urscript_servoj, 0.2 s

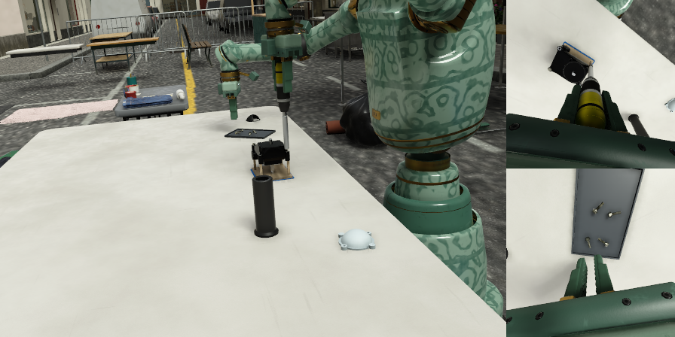R joints 58 53 -49 89 104 -115 78, 520 -378 63, 0 0 -100, 24 97 0, 13. L joints 129 37 -114 115 134 -90 117, 446 154 231, 1 1 -100, -34 94 0, 31. Torso joints 269. Base. Camera 680 1366 428, -11 -95 -31, -99 14 -8
servoj([1.0082, 0.9259, -0.8470, 1.5459, 1.8169, -2.0113, 1.3557]) # right
rq_move(225) # right
servoj([2.2495, 0.6451, -1.9967, 2.0024, 2.3399, -1.5731, 2.0479]) # left
rq_move(184) # left
set_torso([0.269])
set_base([0.000, 0.000, 0.0000])

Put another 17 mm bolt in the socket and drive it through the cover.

servoj([1.0095, 0.9251, -0.8474, 1.5452, 1.8175, -2.0128, 1.3565]) # right
servoj([2.2413, 0.6488, -1.9981, 2.0067, 2.3273, -1.5646, 2.0470]) # left
rq_move(206) # left
